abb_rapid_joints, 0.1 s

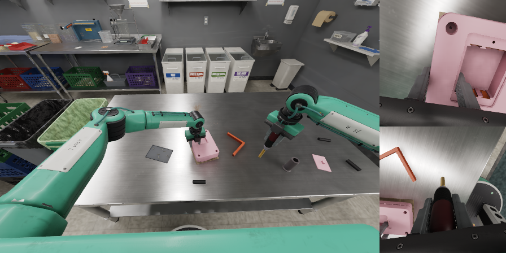R joints 68 72 -64 121 -93 97 108, 473 -368 266, 0 1 -100, -87 -50 0, 30. L joints 79 5 -106 70 85 -70 -98, 617 -51 57, 0 0 -100, 25 -97 0, 40. Torso joints 675. Base. Camera 136 -5 708, 70 -2 -72, -3 -100 0
T_ROB_R: MoveAbsJ [68.1,71.7,-64.5,120.9,-93.2,97.1,107.5], vmax, fine, tool0;
T_ROB_R: g_MoveTo 29.7;
T_ROB_L: MoveAbsJ [79.1,5.0,-106.2,70.2,85.0,-69.9,-97.6], vmax, fine, tool0;
T_ROB_L: g_MoveTo 39.7;
Set_torso [675.0];
Set_base [0.0,0.0,0.0];

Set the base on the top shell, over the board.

T_ROB_R: MoveAbsJ [68.2,71.7,-64.4,121.0,-93.1,97.2,107.6], vmax, fine, tool0;
T_ROB_R: g_MoveTo 9.6;
T_ROB_L: MoveAbsJ [79.4,5.0,-106.1,70.6,85.1,-70.3,-97.3], vmax, fine, tool0;
T_ROB_L: g_MoveTo 20.1;
Set_base [0.0,0.2,0.0];
